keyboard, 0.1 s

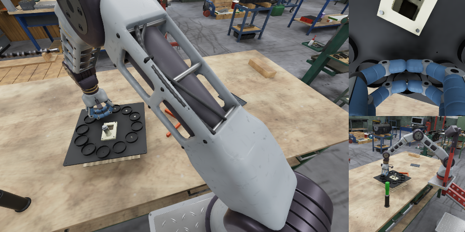R -340 521 482, -4 100 5, -80 0 -59, 0, tips 19 -7 130, 18 6 130, -18 8 131, -18 -8 131. Base. Head -16 48. Camera 614, 0 74 67, 100 0 0

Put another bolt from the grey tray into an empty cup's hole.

-
